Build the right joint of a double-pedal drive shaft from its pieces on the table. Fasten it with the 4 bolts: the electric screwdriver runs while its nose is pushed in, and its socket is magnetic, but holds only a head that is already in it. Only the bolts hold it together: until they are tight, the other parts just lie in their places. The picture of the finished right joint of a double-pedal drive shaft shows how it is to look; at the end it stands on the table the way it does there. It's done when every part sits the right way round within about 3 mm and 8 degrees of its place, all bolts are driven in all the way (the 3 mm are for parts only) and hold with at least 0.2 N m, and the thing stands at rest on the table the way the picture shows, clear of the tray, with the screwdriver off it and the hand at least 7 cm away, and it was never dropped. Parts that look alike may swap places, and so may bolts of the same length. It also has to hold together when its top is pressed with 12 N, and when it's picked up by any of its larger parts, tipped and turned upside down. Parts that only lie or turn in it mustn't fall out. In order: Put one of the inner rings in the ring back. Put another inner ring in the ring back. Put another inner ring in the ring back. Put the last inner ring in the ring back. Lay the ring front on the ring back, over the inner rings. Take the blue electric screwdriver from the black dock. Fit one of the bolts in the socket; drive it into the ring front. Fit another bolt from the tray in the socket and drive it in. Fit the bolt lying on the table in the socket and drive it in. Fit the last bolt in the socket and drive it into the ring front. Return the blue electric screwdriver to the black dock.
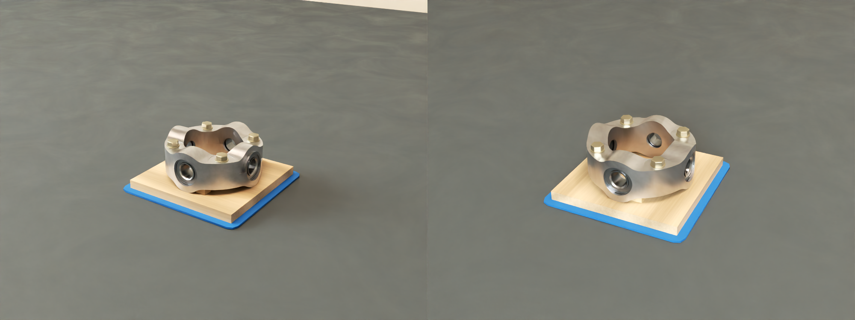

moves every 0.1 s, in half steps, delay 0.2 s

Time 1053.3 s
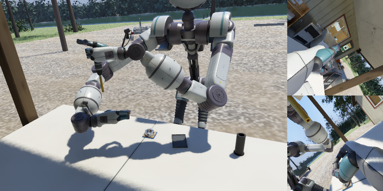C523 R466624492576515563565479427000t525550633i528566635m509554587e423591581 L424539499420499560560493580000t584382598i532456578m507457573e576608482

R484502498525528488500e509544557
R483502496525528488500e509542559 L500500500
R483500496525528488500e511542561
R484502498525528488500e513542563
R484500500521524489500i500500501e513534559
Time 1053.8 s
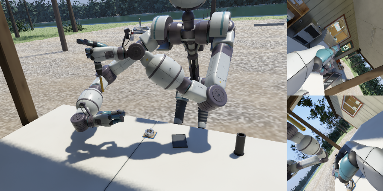C523 R462624490590494543542492410000t525550633i528566635m509554587e426602596 L424540499420499560560493580000t584382598i532456578m507457573e576609482

R490500501513516494500
hold
hold
Ri500499499
R502500500
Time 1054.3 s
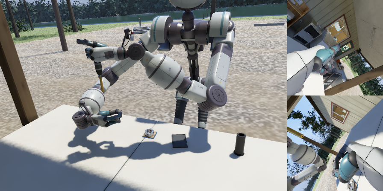C523 R459623489594486530531500405000t525550632i528567636m509555587e427606604 L424540499420499560560493580000t584382598i532456578m507457573e576608482

hold
hold
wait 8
Rt500501500
hold
hold
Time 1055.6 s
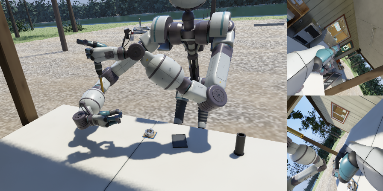C523 R460623489594486530531500405000t525550632i528566635m509555587e427607604 L424540499420499560560493580000t584382598i532456578m507457573e576608482

hold
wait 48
Ri500498499
hold
hold
hold
